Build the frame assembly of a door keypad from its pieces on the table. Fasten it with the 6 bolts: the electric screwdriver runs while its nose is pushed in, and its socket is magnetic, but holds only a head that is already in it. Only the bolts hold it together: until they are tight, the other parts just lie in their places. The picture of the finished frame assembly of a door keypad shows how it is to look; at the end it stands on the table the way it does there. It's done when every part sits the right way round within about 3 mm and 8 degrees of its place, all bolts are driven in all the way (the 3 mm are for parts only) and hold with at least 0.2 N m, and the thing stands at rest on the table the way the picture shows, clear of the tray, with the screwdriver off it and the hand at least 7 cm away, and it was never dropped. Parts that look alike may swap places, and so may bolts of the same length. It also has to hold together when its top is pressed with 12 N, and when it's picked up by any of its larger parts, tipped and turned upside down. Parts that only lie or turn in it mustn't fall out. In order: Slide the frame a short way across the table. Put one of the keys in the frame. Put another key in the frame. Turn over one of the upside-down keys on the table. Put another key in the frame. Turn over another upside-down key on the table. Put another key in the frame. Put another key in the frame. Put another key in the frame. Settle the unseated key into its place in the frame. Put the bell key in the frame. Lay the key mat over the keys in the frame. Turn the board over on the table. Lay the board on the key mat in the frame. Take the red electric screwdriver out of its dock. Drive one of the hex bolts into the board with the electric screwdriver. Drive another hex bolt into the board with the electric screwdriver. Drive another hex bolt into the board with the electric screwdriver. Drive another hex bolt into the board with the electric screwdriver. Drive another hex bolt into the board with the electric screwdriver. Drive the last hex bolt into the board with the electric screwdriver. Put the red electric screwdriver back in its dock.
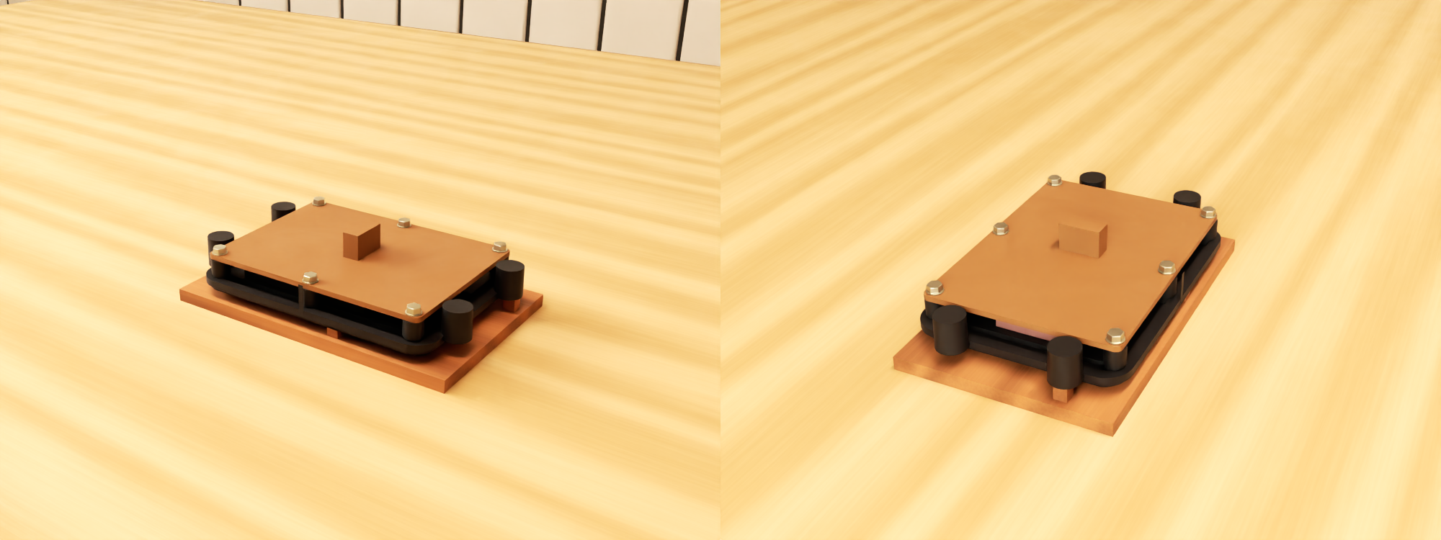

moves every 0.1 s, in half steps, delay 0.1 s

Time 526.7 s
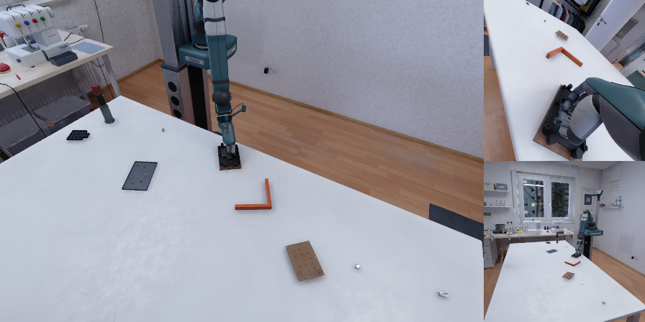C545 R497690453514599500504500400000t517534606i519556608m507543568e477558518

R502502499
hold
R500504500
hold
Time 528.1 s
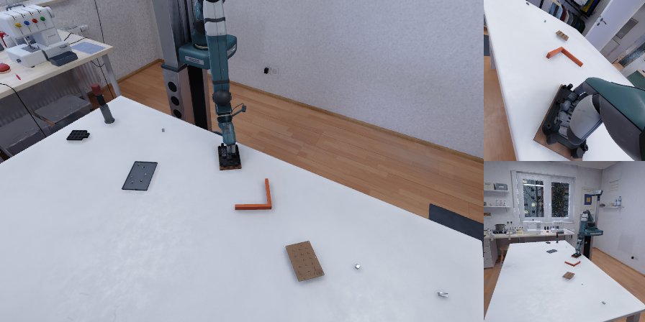C545 R497690453514599500504500400001t517534606i519556607m507543568e477558518

R500492500
hold
R502498499
hold
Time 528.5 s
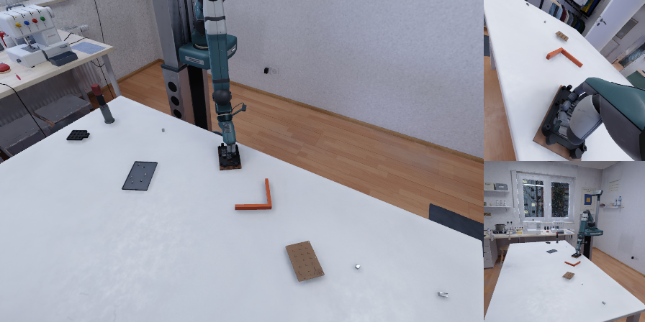C545 R498689453514599500504500400001t518534606i519556608m507543568e477558519

R500502500
R498502501
hold
R500502500
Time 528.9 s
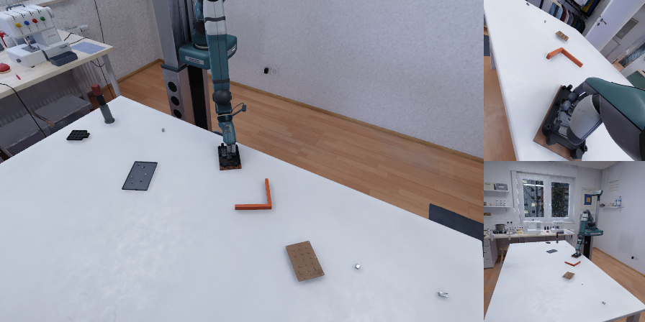C545 R498689453514599500504500400001t518534606i519556608m507543568e477558519

R502502499
hold
R503500501
hold
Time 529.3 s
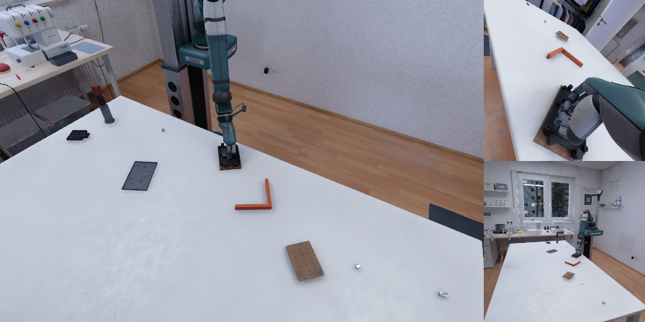C545 R498689453514599500504500400000t518534606i519556608m507543568e477558518

R501500502
R499500503
R496502501
hold
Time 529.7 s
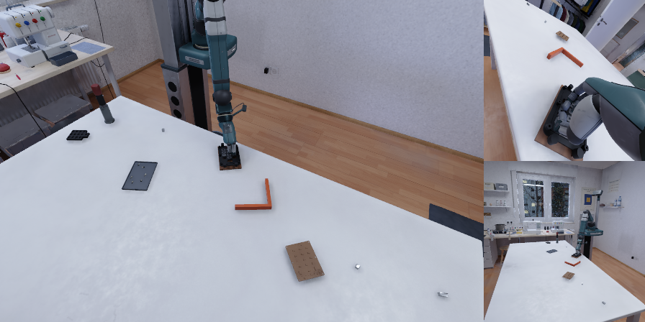C545 R498689454514599500504500400000t518534606i519556608m507543568e477558519

Rt500502499
R499502498
hold
R501500497
